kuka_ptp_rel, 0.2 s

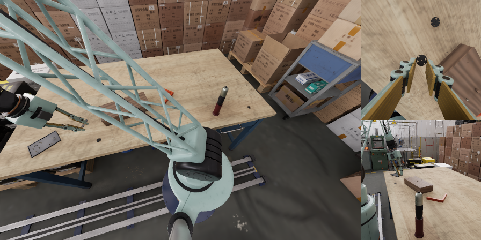R joints -19 35 111 -24 45 30, 683 122 92, -5 -32 -94, 15 -94 31, 24. Torso joints 9. Base. Camera 17 148 668, 29 -49 -82, -86 -51 0

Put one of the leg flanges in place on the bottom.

PTP_REL {A1 -2.08, A2 2.07, A3 -0.72, A4 -8.02, A5 6.63, A6 -4.56}
GRIP(14.8)
